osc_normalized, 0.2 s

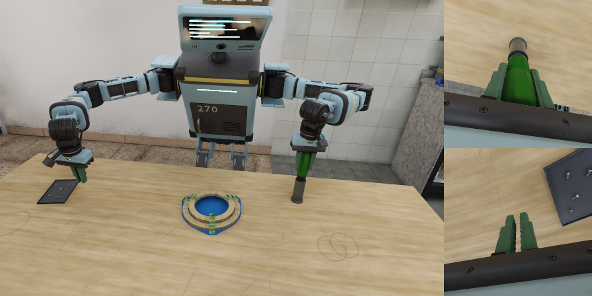R 538 -442 88, -10 -1 -99, -5 -100 2, 9. L 428 352 153, 0 0 -100, 6 -100 0, 33. Base. Camera 1271 146 656, -88 -9 -47, -12 99 2

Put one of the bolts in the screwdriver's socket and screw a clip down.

[0.038, -0.273, -0.007, 0.011, 0.005, 0.103, 0.83, 0.000, 0.000, 0.000, 0.000, 0.000, 0.000, 0.99, 0.000, 0.000, 0.000]
